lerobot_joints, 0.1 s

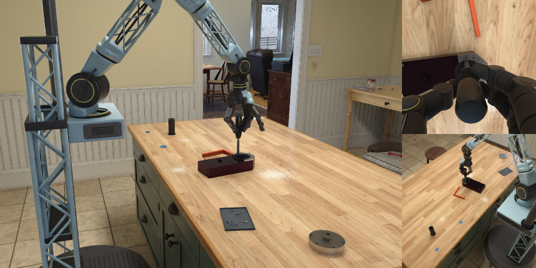R joints 23 34 23 109 -17 38 12, 696 -46 942, 6 3 -100, 100 -4 5, 17, tips 0 -23 175, 30 12 177, 0 18 178, -30 95 176. Torso joints 506. Camera -14 -1526 1362, 32 91 -26, 94 -33 0
{"j1.pos": 23.0, "j2.pos": 33.6, "j3.pos": 22.9, "j4.pos": 109.1, "j5.pos": -17.0, "j6.pos": 37.5, "j7.pos": 12.0, "grip.pos": 11, "thumb_x.pos": 0.0, "thumb_y.pos": -22.9, "thumb_z.pos": 175.4, "index_x.pos": 30.3, "index_y.pos": 12.2, "index_z.pos": 177.3, "middle_x.pos": 0.0, "middle_y.pos": 17.8, "middle_z.pos": 177.8, "ring_x.pos": -30.3, "ring_y.pos": 95.2, "ring_z.pos": 176.3, "t1.pos": 505.7}

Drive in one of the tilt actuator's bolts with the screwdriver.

{"j1.pos": 22.8, "j2.pos": 33.8, "j3.pos": 22.7, "j4.pos": 109.2, "j5.pos": -17.2, "j6.pos": 37.3, "j7.pos": 12.2, "grip.pos": 2, "thumb_x.pos": 0.0, "thumb_y.pos": -3.8, "thumb_z.pos": 168.4, "index_x.pos": 30.3, "index_y.pos": -2.8, "index_z.pos": 170.7, "middle_x.pos": 0.0, "middle_y.pos": 0.0, "middle_z.pos": 170.1, "ring_x.pos": -30.3, "ring_y.pos": 94.8, "ring_z.pos": 176.5, "t1.pos": 505.5}
